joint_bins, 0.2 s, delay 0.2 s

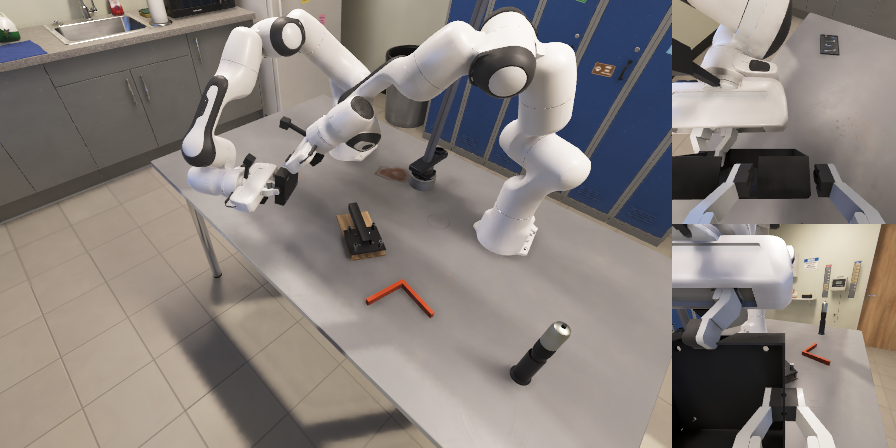R joints -19 47 23 100 57 101 38, 570 -148 190, -50 86 8, 86 50 0, 1. L joints 23 25 35 123 29 -12 -42, 479 -178 244, 35 -63 -69, -87 -49 0, 52. Camera 1023 556 841, -51 -51 -69, -72 69 2

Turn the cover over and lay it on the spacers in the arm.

128 128 128 128 128 128 127 84 128 128 128 128 128 128 128 101
